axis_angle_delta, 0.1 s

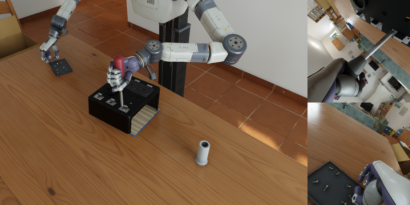R 524 -376 786, 7 17 -98, 99 -10 5, 3, tips 18 34 107, 18 61 108, 6 44 75, -10 40 66, -21 39 60. L 635 322 1036, 87 50 -5, -48 85 20, 0, tips 35 -57 107, 20 -34 73, 6 -35 74, -9 -31 72, -21 -28 70. Base. Camera 1078 918 1611, -55 -50 -66, -67 74 0

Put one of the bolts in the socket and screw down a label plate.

right position: 0.0 0.0 0.0; gripper: 0.3; thumb: 0.0 0.0 0.0; index: 0.1 -0.1 0.0; middle: 0.0 -0.1 0.0; ring: 0.0 0.0 0.0; little: 0.0 0.0 0.0
left position: 0.2 0.3 0.0; rotation: -0.96 -0.04 0.26 0.6; thumb: -0.1 -1.4 -0.7; index: 0.0 -0.8 -2.1; middle: 0.0 -0.8 -2.3; ring: 0.0 -1.1 -2.5; little: -0.2 -1.2 -2.6
base: 0.0 0.0 0.0
